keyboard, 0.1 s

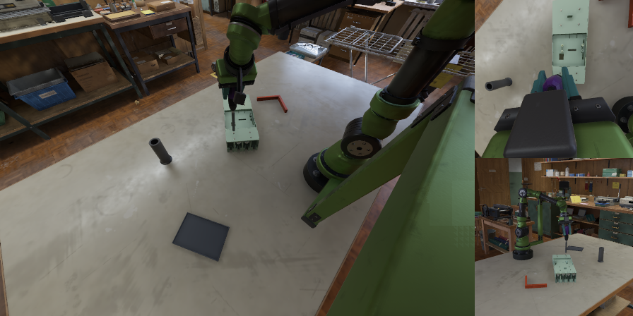R -19 286 455, -16 87 46, 96 3 27, 31. Camera 536, 0 81 58, 100 0 0

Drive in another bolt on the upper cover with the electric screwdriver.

> w2 x31
